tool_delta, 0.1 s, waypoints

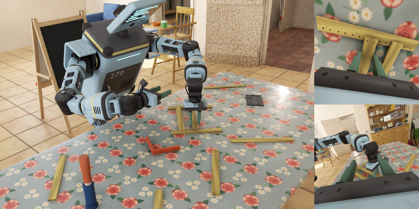R 7 541 1293, 71 0 70, 70 0 -71, 58. L 166 778 1422, 0 100 -1, -100 0 -2, 30. Base. Camera 810, -2 43 90, 100 4 0

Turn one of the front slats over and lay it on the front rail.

R500500500501499499500 L502500501500500500471 B500499500
